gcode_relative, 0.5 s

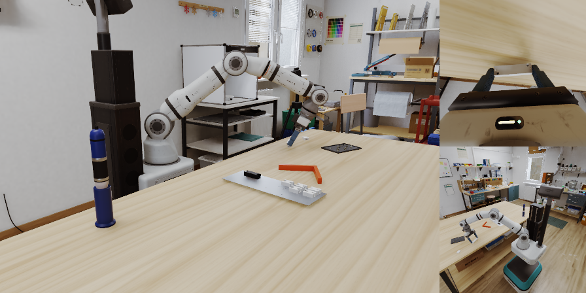R 456 -414 794, -15 41 -90, -93 -37 -1, 81. Base. Camera -865 -1097 1147, 74 62 -25, 64 -77 0

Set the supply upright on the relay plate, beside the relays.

G91 G1 X0.3 Y-3.0 Z-9.3 A15.0 B5.6 C1.0 S73.7
